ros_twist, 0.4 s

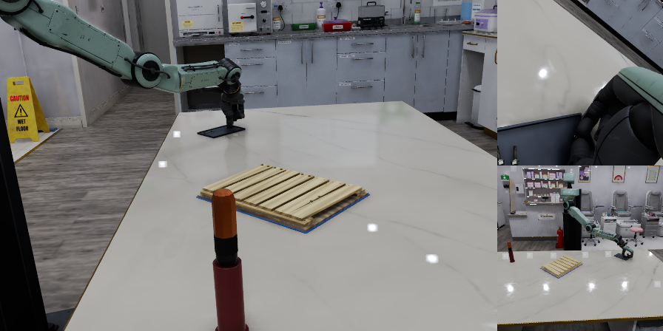R 389 713 2, 0 3 -100, -15 99 3, 0, tips 22 45 129, 25 68 131, 8 52 90, -13 48 79. Base. Camera 870 -999 445, -23 92 -32, 97 22 -5

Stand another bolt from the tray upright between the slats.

twist: {linear: {x: -0.002, y: -0.001, z: -0.006}, angular: {x: 0.00, y: 0.00, z: 0.00}}
gripper: {position: 0.000}
thumb: {thumb_x: 0.000, thumb_y: 0.000, thumb_z: 0.000}
index: {index_x: 0.000, index_y: 0.000, index_z: 0.000}
middle: {middle_x: 0.000, middle_y: 0.000, middle_z: 0.000}
ring: {ring_x: 0.000, ring_y: 0.000, ring_z: 0.000}
cmd_vel: {linear: {x: 0.000, y: 0.000}, angular: {z: 0.000}}
